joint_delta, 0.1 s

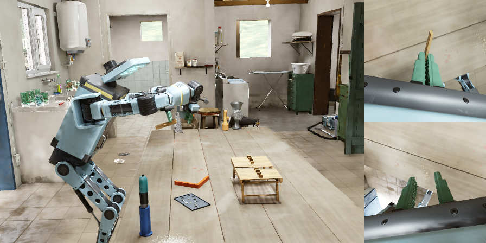R joints 126 22 -82 61 -68 100 17, 594 -123 1014, -22 30 -93, 40 -84 -36, 32. L joints 102 59 -63 124 -96 84 34, 471 219 947, 25 -27 -93, -49 -87 12, 3. Torso joints 376. Base. Camera 609 -2129 1416, -2 98 -20, 100 2 -3

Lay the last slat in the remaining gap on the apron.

R502481509477546501651503 L514449519471496493661497 B500500500
